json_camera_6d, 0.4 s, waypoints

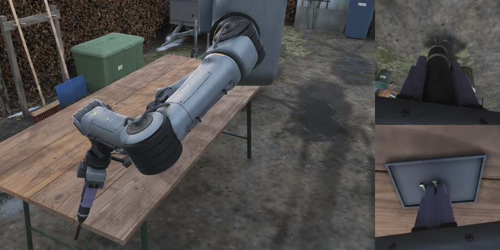R -201 101 1799, -21 84 50, -19 47 -86, 2. L -293 213 1017, -33 87 37, 28 47 -84, 33. Base. Camera 975, 0 -88 -48
{"right": {"position": [-0.201, 0.101, 1.799], "rotation": [0.960, 0.276, -0.055, -0.185, 0.472, -0.862], "gripper": 0.002}, "left": {"position": [-0.293, 0.213, 1.017], "rotation": [0.901, 0.176, 0.397, 0.279, 0.466, -0.840], "gripper": 0.033}, "base": [0.000, 0.000, 0.000]}

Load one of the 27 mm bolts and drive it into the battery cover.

{"right": {"position": [-0.200, 0.084, 1.789], "rotation": [0.960, 0.276, -0.055, -0.185, 0.472, -0.862], "gripper": 0.004}, "left": {"position": [-0.293, 0.213, 1.016], "rotation": [0.900, 0.178, 0.398, 0.279, 0.466, -0.840], "gripper": 0.000}, "base": [0.000, 0.000, 0.000]}
